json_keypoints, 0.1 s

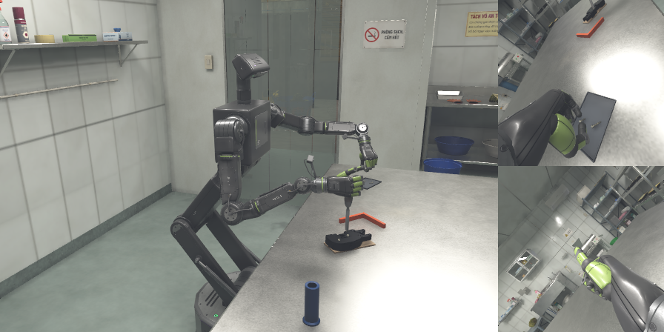R 559 -175 244, 72 70 4, 69 -72 11, 0, tips 66 94 80, 22 41 73, 5 40 72, -11 38 71, -28 42 72. L 506 461 64, -2 5 -100, -50 86 5, 3, tips 17 -34 107, 18 -60 108, 6 -43 74, -10 -40 66, -21 -39 60. Base. Camera 695 -1679 749, -35 89 -30, 93 36 -2
{"right": {"points": [472.6, -258.1, 238.5, 551.6, -167.4, 242.7, 565.4, -181.8, 244.9], "thumb": [65.8, 94.4, 79.9], "index": [21.6, 41.1, 72.5], "middle": [4.8, 40.3, 72.1], "ring": [-11.5, 38.2, 71.0], "little": [-28.3, 42.5, 72.0]}, "left": {"points": [508.9, 455.3, 183.4, 500.2, 470.9, 64.2, 512.0, 450.7, 63.0], "thumb": [17.4, -33.5, 106.6], "index": [18.0, -60.5, 107.8], "middle": [6.2, -43.3, 73.9], "ring": [-9.9, -40.0, 66.0], "little": [-21.5, -38.7, 59.7]}, "base": [0.0, 0.0, 0.000]}

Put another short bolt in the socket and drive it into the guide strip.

{"right": {"points": [472.8, -258.1, 234.5, 551.8, -167.4, 239.3, 565.6, -181.8, 241.6], "thumb": [64.0, 95.4, 79.9], "index": [21.6, 41.5, 68.3], "middle": [4.8, 41.5, 66.1], "ring": [-12.1, 39.3, 65.7], "little": [-28.4, 42.5, 70.6]}, "left": {"points": [509.1, 455.1, 183.5, 500.3, 470.8, 64.3, 512.1, 450.6, 63.0], "thumb": [17.3, -33.6, 106.6], "index": [18.4, -60.6, 107.3], "middle": [6.1, -43.7, 73.6], "ring": [-10.0, -40.4, 66.0], "little": [-21.3, -38.6, 59.7]}}
